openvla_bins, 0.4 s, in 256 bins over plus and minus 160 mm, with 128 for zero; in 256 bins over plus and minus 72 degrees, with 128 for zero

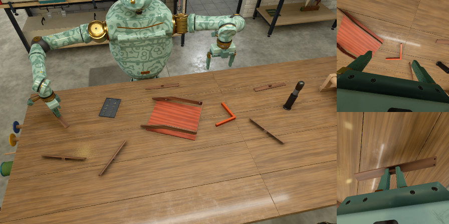R -611 8 1284, 0 66 76, -68 -55 48, 17. L 261 -241 1203, 0 64 77, 98 -14 13, 110. Base. Camera 1068, 0 -64 -77

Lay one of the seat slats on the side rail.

185 109 97 128 107 104 0 128 128 128 128 128 128 255 128 128 128
